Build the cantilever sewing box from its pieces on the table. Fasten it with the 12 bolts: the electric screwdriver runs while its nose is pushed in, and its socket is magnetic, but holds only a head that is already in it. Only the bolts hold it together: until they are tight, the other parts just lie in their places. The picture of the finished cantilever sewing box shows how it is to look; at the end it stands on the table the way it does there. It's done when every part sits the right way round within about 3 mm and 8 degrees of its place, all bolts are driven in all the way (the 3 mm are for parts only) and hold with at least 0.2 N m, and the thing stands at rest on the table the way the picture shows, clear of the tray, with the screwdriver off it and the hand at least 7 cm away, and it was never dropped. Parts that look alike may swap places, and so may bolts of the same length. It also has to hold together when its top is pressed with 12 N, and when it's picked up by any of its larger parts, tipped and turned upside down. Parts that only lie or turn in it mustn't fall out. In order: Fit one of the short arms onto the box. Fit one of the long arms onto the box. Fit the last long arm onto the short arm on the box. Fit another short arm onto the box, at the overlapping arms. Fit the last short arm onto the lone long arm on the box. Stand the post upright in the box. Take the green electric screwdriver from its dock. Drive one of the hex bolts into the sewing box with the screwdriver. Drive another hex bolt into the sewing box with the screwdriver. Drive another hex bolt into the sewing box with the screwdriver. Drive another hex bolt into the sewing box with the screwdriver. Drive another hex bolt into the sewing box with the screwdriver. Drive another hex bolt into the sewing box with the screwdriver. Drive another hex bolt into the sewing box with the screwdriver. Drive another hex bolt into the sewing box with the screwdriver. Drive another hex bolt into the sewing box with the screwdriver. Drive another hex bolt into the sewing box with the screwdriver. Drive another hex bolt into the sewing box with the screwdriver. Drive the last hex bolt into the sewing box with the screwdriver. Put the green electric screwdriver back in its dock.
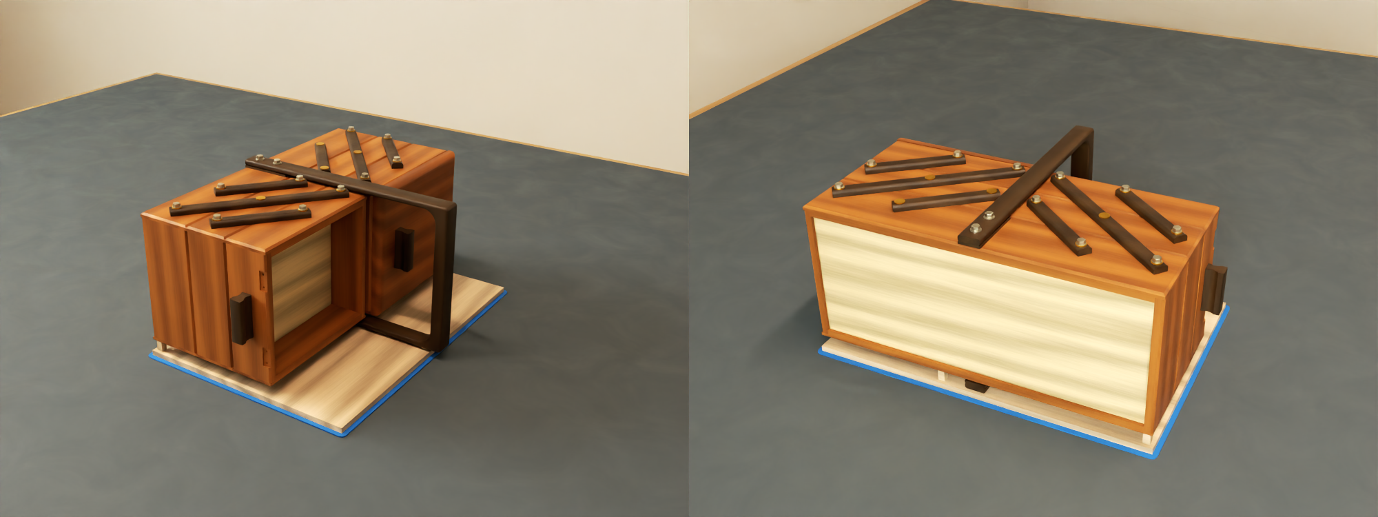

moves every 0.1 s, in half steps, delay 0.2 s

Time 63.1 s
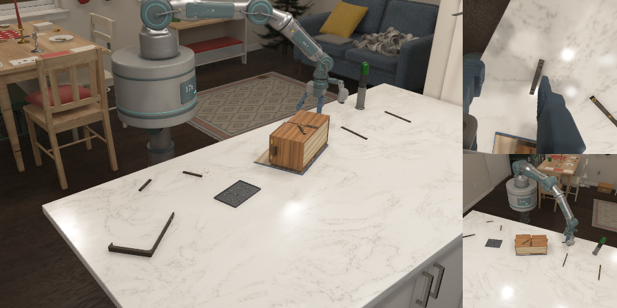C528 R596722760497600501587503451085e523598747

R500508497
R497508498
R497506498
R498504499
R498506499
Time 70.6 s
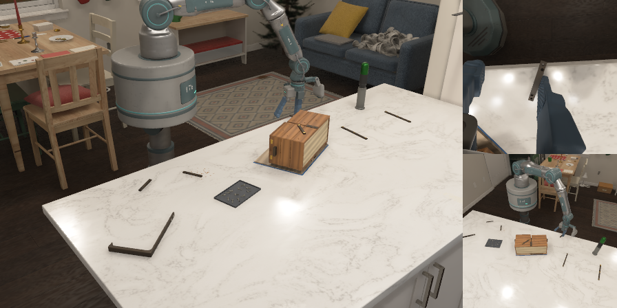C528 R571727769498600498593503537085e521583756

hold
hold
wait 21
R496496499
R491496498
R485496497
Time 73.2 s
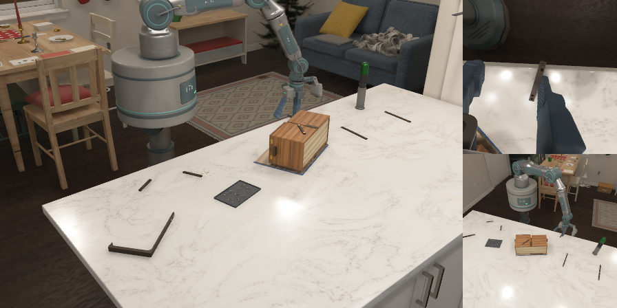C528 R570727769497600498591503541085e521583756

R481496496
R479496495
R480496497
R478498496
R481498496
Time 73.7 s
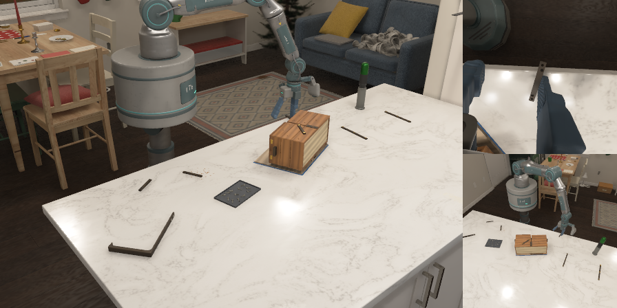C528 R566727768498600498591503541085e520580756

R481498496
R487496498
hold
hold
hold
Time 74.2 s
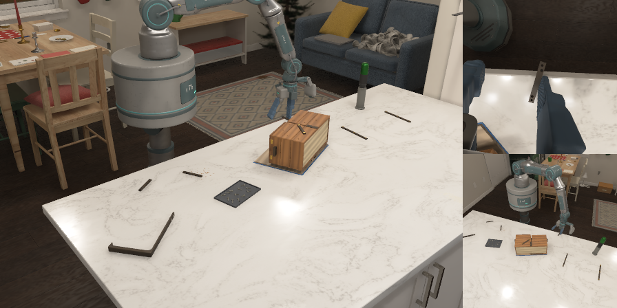C528 R563727768498600498591503541085e520579756

hold
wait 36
R498496499
R501494498500498500460
R503482500500498500460
R500468500500500500460
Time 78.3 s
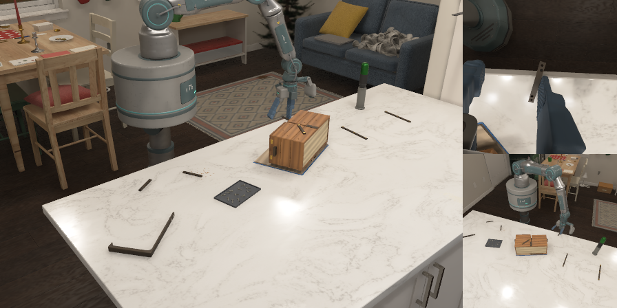C528 R563727768497600498591503541085e520579756

R497460500
R497462500500500500467
R498474499
hold
hold
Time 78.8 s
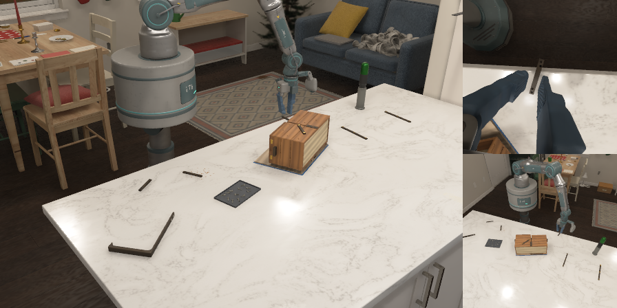C528 R564720768498600498591503542023e519572756

hold
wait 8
B499502500
B498507500
B495515500
B492523500
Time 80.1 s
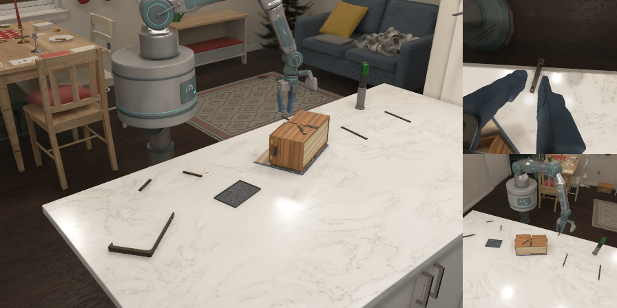C528 R564720768497600498591503542024e519572757

B489531500
B487539499
B484546499
B482553500
B480558500
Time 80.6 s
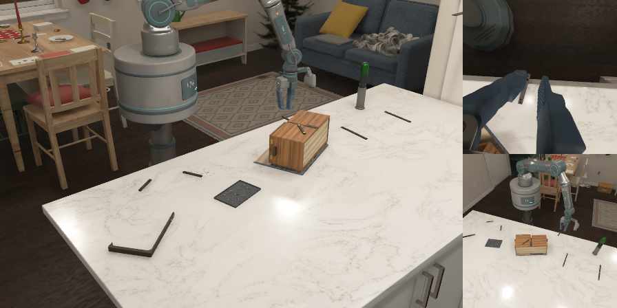C528 R564720783497600498591503542024e519572775

B479563500
B478567499
B477570499
B475572499
B475572500
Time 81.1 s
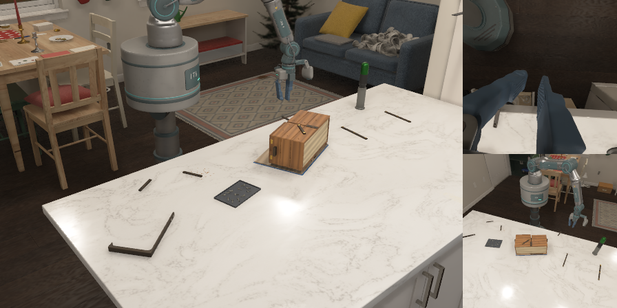C528 R565720816497600498591503541024e520572808

B475572500
R498496499 B476572500
B476570499
B477567499
B479563500
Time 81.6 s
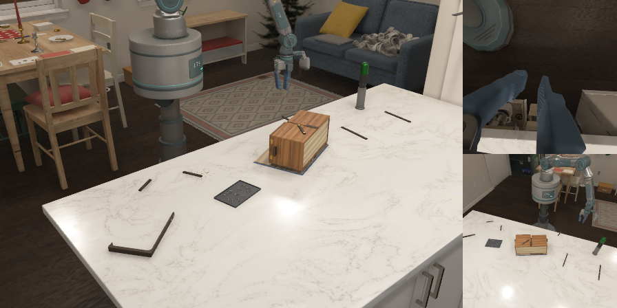C528 R566720854497600498591503541024e522572846

B480558500
B482552500
B484546499
B487539499
B490532500
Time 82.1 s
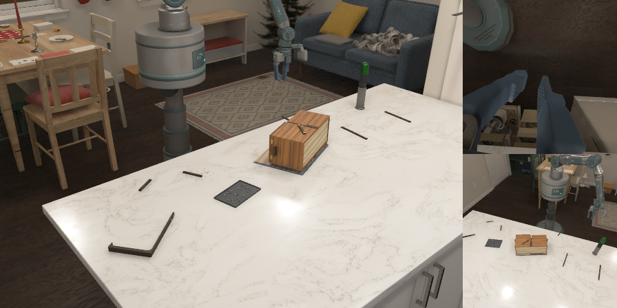C528 R567720885497600498591503541024e523572876

B492524500
B495515500
B497507500
hold
hold
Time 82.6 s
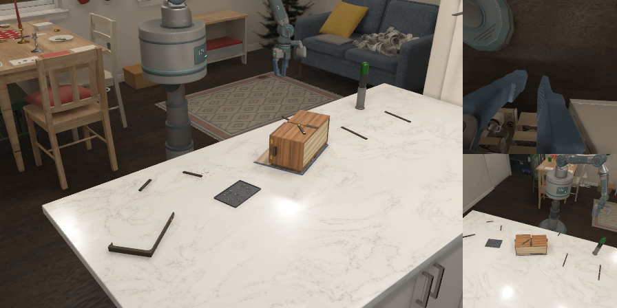C528 R568720899497600498591503541024e523572887

hold
hold
hold
hold
hold
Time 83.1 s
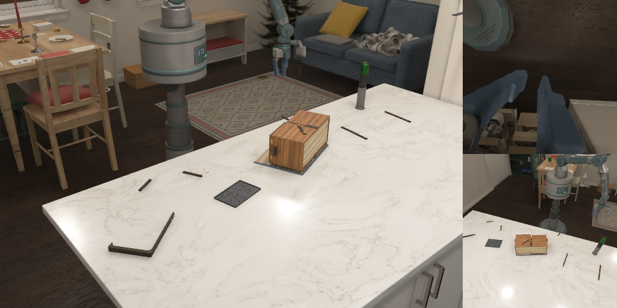C528 R568720899497600498591503541024e523572887

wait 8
R496496492
R493494472500504503500
R489492447502506504500
R486492421504506508500
R485490405508504509500
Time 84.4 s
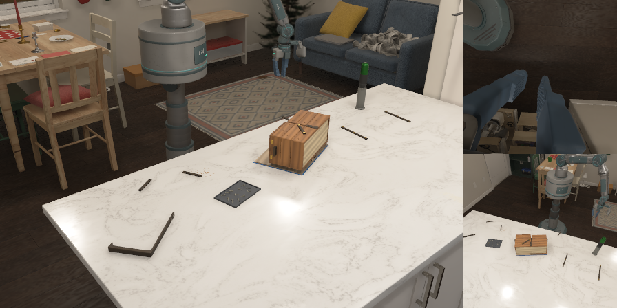C528 R567719895496600498592504540024e524571884

R484490397515500511500
R484490394520496510500
R485490392524494508500
R486490393525494503500
R484492394528494499500
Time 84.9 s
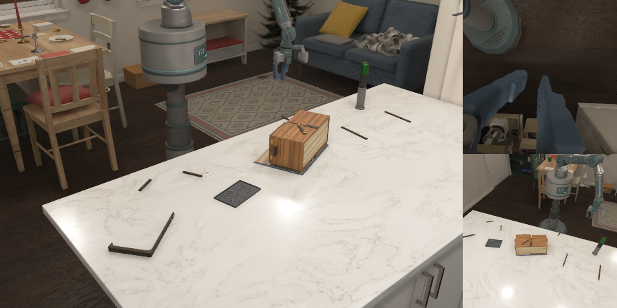C528 R564718871488599510591507540024e526570861

R482494393529496494500
R482494393528498489500
R484492394527498483500
R485492392527498477500
R486492391526500472500
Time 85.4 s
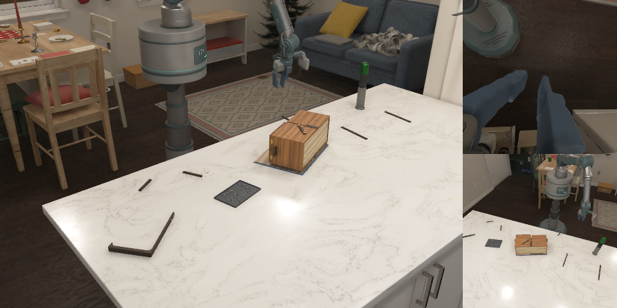C528 R561716844492594534590492543024e522571832

R489494390524500468500
R489494393519500464500
R489494393512500459500
R488494395508502456500
R489496393503504452500
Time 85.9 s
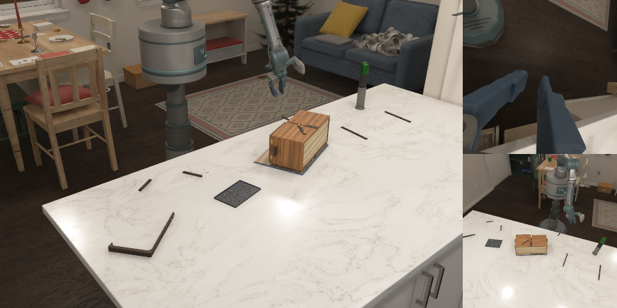C528 R558715817516584552583460539024e509576804

R492498392498504452500
R493500388492504454500
R493502391488506459500
R494512404488508469500
R494522424490508480500
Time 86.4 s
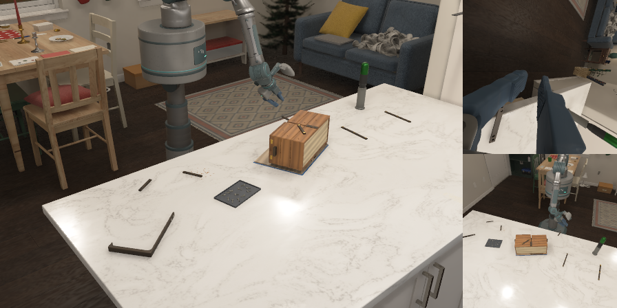C528 R556714788549571551562431537024e494585785

R497532453493506490500
R497534480
R497522498
hold
hold
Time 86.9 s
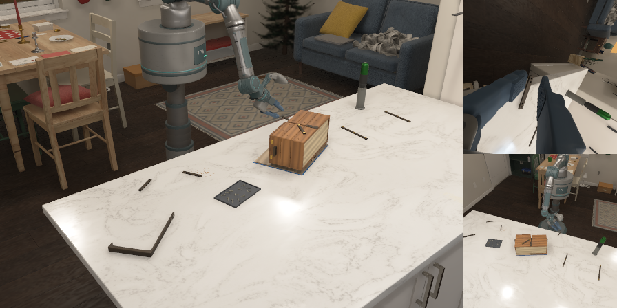C528 R555721774560566545554425539024e489595780

hold
R500498503
hold
hold
hold
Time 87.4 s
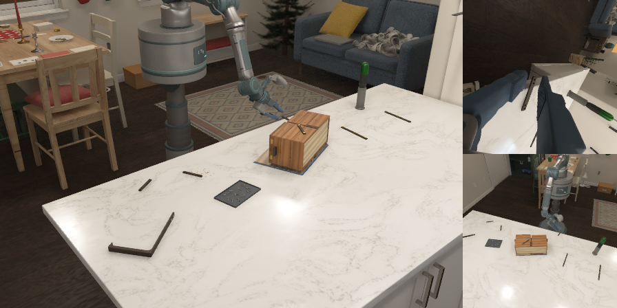C528 R555722774560567544554425539024e489595780

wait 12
R507504508
R517512515497500500500
R522520521
R525524521
R520522520
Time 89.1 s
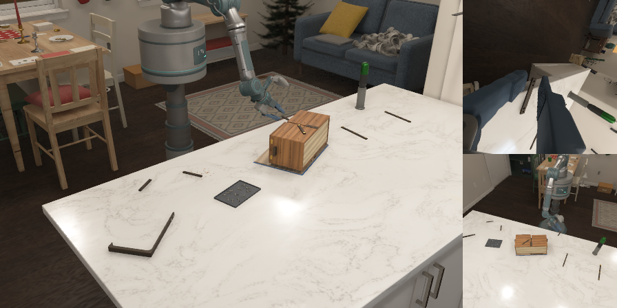C528 R558724776560567544554426540024e491597782

R517516515500502500496
R508506509
hold
hold
R499498502498500499496
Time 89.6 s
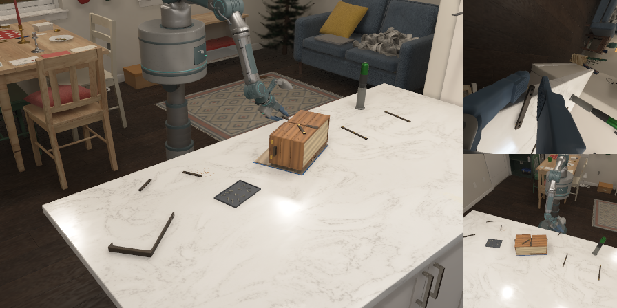C528 R562728779560567543555426539020e493601784

hold
hold
R498496503500500500497
R498496503500500500494
hold
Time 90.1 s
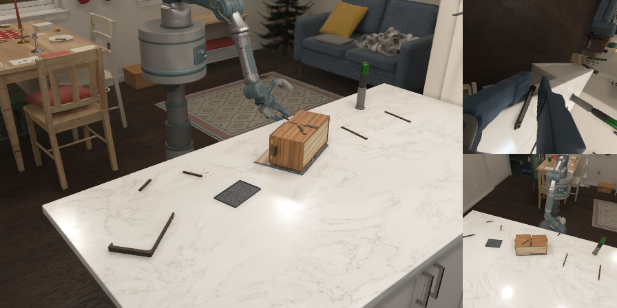C528 R562729779560567543554426539012e493601784

hold
hold
R500498503500500500497
hold
hold
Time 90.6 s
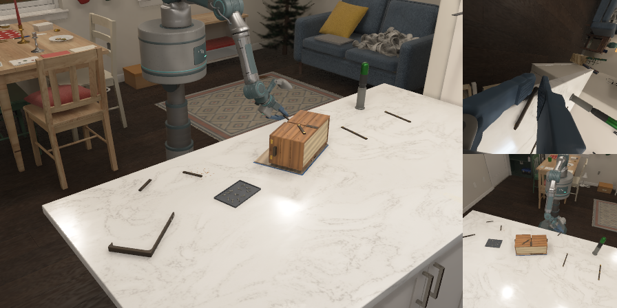C528 R562729779560567543554426539006e493601784

R499496502
R499496502500500500497
hold
hold
hold
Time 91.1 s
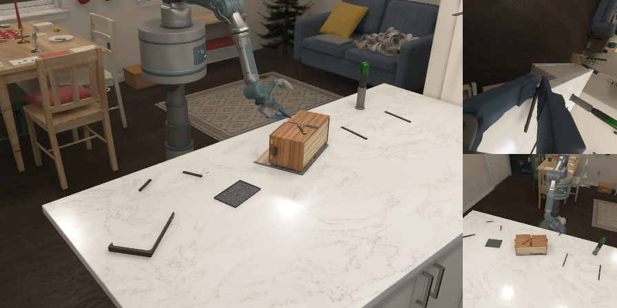C528 R562729779560567543555426539006e493601784

hold
R499496502498500503500
R496498502492498511500
R496500502485494521500
R494502501478492531500
R496500499471492536500
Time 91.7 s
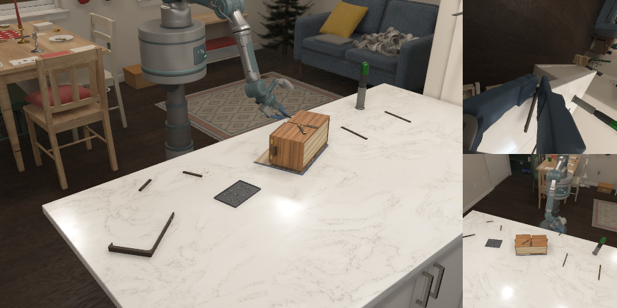C528 R561729779554573541559432544005e495598786

R494500498469492539500
R494500498467490538500
R494500495466490540500
R492500497466492540500
R494500495464492538500
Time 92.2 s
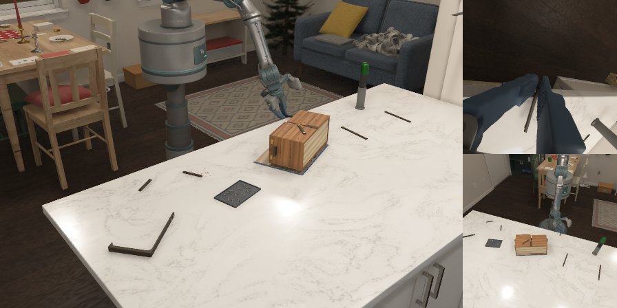C528 R560730778524594522571467562005e505588796

R492500494466490537500
R491500496463490537500
R490498493463492537500
R492498494461492536500
R492498491461492536500
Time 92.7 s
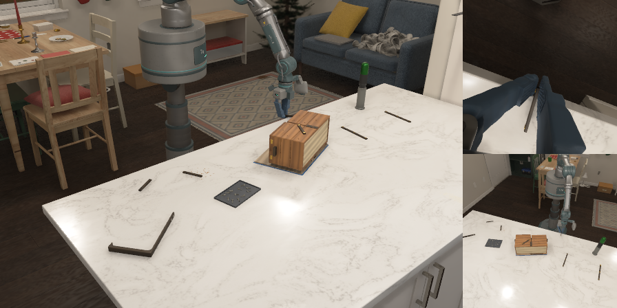C528 R559731776493599493570510571005e514589809

R490500493461490536500
R492498491460492535500
R493498492461492533500
R494496495462492532500
R492496497467492525500
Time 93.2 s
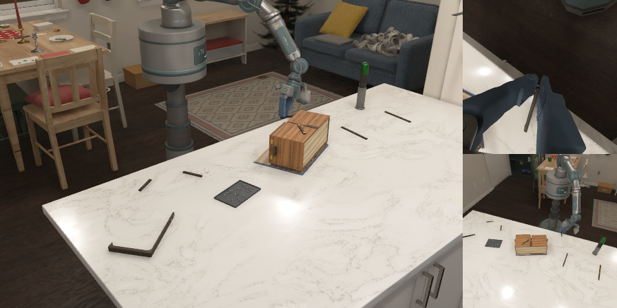C528 R558731774467586461555551565005e521603823

R492496497473494520500
R494496498485496511500
R496498499494498505503
hold
hold
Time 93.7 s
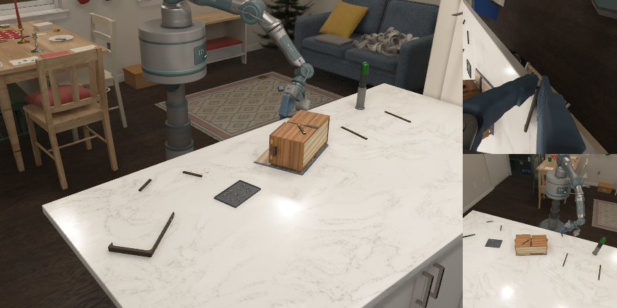C528 R557731773457572445544570556005e522615830

hold
hold
hold
hold
hold
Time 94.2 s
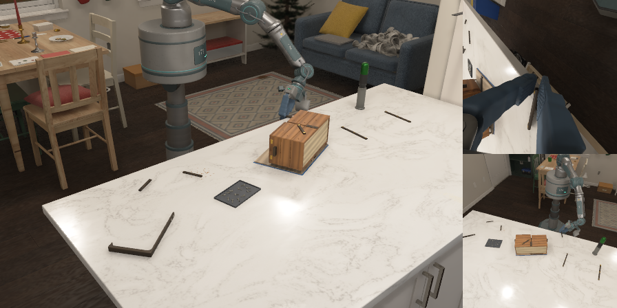C528 R557731773457571445544570556008e522616830

hold
hold
hold
hold
hold
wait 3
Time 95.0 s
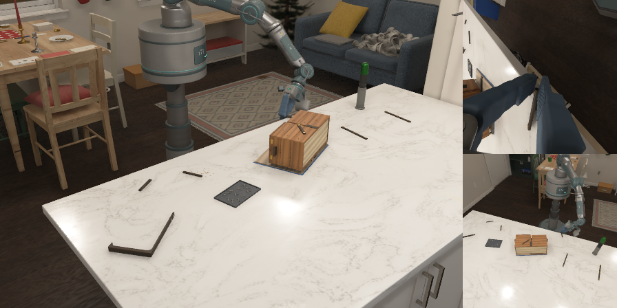C528 R557731773457571445544570556008e522616830

hold
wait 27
R499496502500500500520
R504492508
R511484515
R518474523
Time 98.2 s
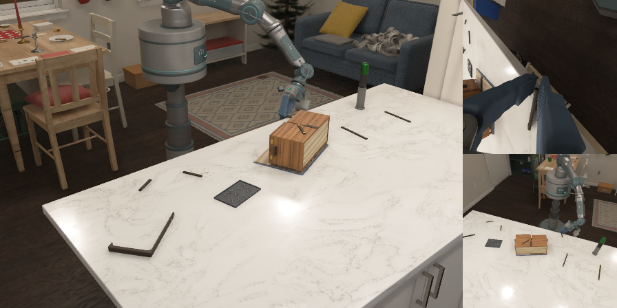C528 R557731773457571445544570556009e522616830

R521468528
R522464531
R519462529501502498500
R511460515502506497500
R506460502505510496540
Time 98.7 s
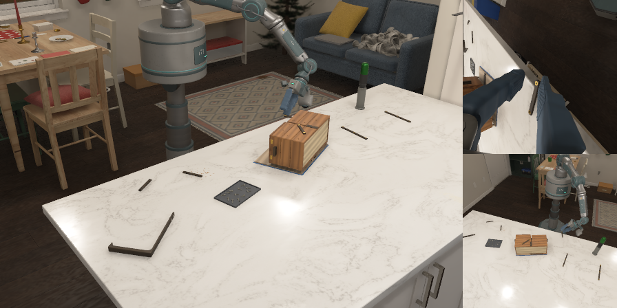C528 R562724779457571445544570556028e524611834

R502470494509520492540
R503482490514530488540
R504490488516540482526
R507494488519548477500
R508492489517552473500
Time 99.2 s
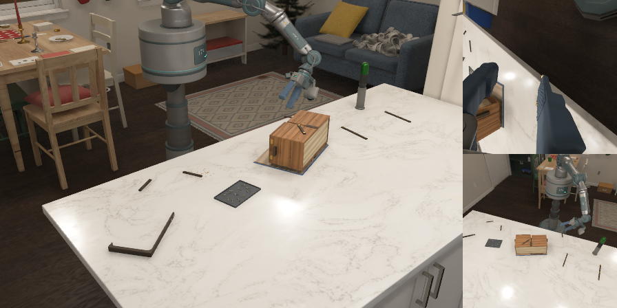C528 R564718779454578457557562553081e523607829

R509494487517554470500
R509494487512554469500
R511494485511554468500
R512494487506552468500
R513494485505552466500
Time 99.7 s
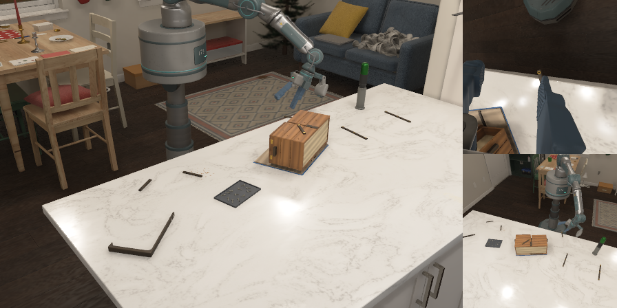C528 R568717776463592488589539525085e518605817

R515496483502552467500
R516496482498554466500
R517496480495554466500
R517494480492552467500
R514496478490550470500
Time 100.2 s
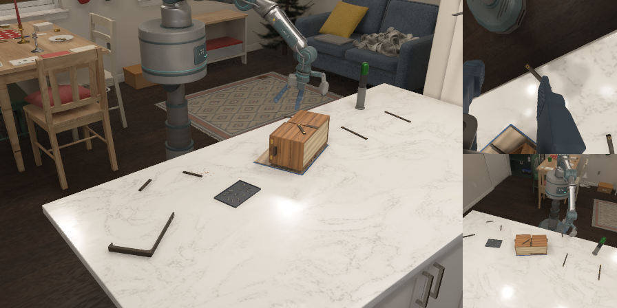C528 R572717771489599501598511481085e514591808

R513498482487548473500
R513500482487544478500
R512502484487536481500
R508518489489522487500
R504530495495512494500
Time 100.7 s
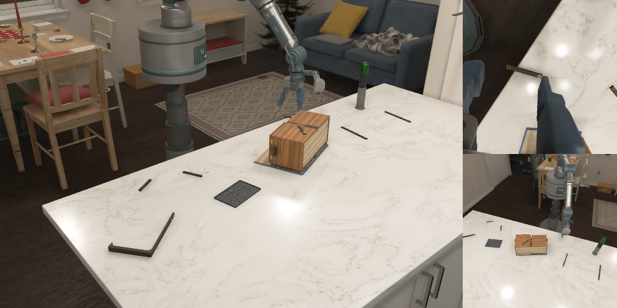C528 R576717765512599491581485443085e512583807

R498524499
R498506499
hold
hold
hold
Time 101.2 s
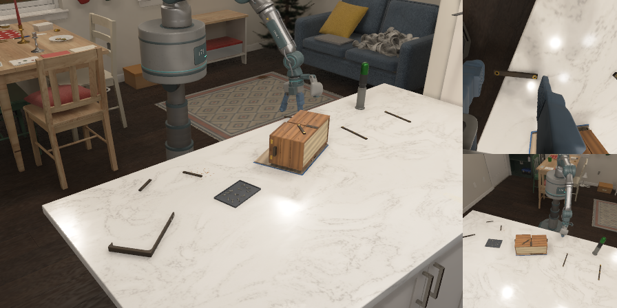C528 R577722764515598487575480437085e513587807

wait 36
R499498504498498499500
R501502506498492496500
R502504507496488495500
R502506507496488495500
R501504508496488495500
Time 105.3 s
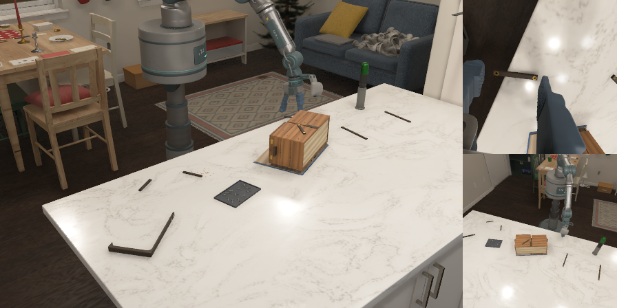C528 R577722764518597486577478441085e513587807

R502504507496486495500
R501504506496490495500
R499508504
R499508504
R499506504
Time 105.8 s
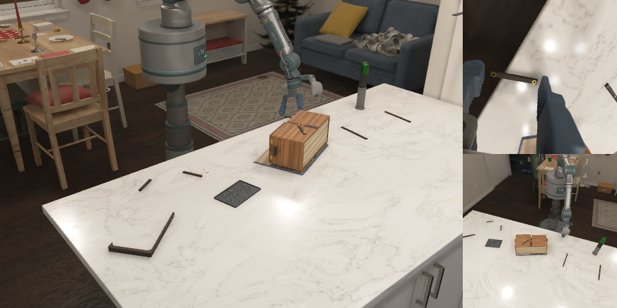C528 R578725765523596485581473448085e513587807

R498504503
R497504500500498500500
R497504500
R499504502500500500500
hold
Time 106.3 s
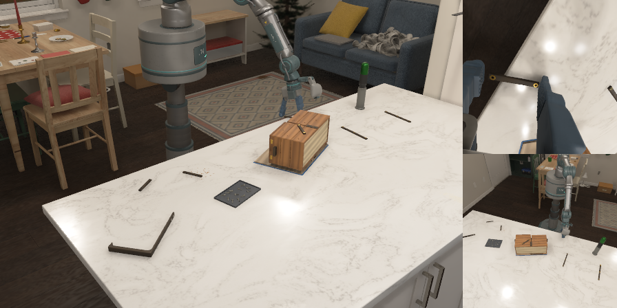C528 R578727765523596486582473449085e513589807

R499502504
R498502503
R499502502
R499504502
R499498502
hold
